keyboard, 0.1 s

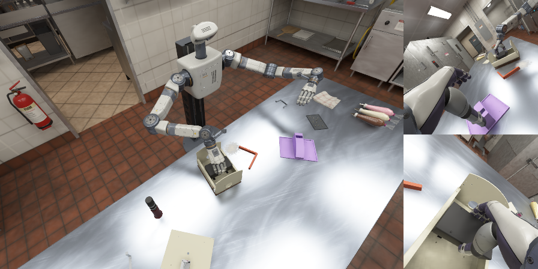R 36 984 619, 0 100 0, 47 0 -88, 69, tips 15 6 125, 21 90 126, 4 90 125, -13 90 122, -27 87 109. L 572 847 977, -34 82 -46, 48 57 67, 96, tips 15 9 124, 21 -102 125, 4 -102 126, -12 -102 122, -27 -99 105. Base. Camera 1075, -5 75 66, 100 7 0

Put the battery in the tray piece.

R> f8 x15
